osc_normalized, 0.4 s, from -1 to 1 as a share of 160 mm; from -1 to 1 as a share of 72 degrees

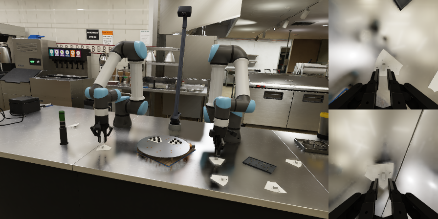R 491 -351 60, 0 0 -100, 27 -96 0, 22. L 422 315 58, 0 0 -100, 94 34 0, 18. Camera 1476 230 532, -95 -21 -25, -23 97 5

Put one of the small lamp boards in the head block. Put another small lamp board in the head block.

[-0.003, -0.003, -0.006, 0.000, 0.000, 0.000, 0.61, 0.000, 0.000, 0.000, 0.000, 0.000, 0.000, 0.58]
